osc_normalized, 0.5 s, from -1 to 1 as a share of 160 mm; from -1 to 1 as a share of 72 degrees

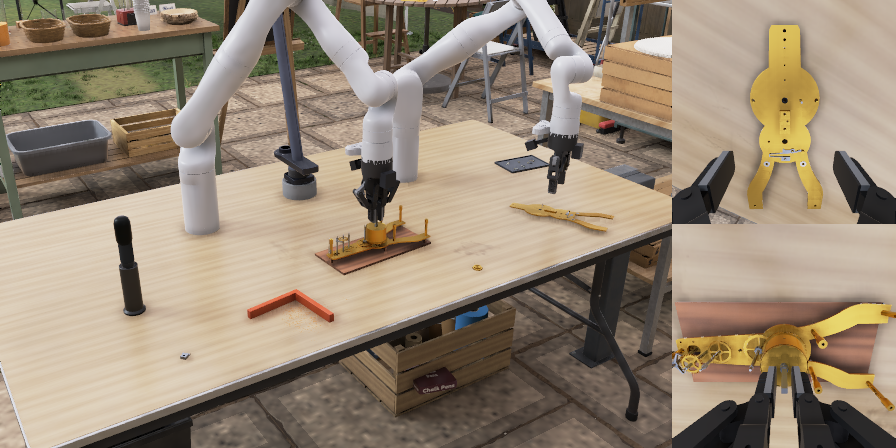R 407 -7 104, 0 0 -100, -7 100 0, 14. L 496 523 88, 4 -5 -100, -49 87 -7, 85. Camera 1775 -952 876, -77 47 -44, 52 85 -1

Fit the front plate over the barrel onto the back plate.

[-0.004, -0.008, 0.223, 0.000, 0.000, 0.000, 0.67, 0.026, 0.006, -0.271, 0.000, 0.006, 0.000, -1.00]
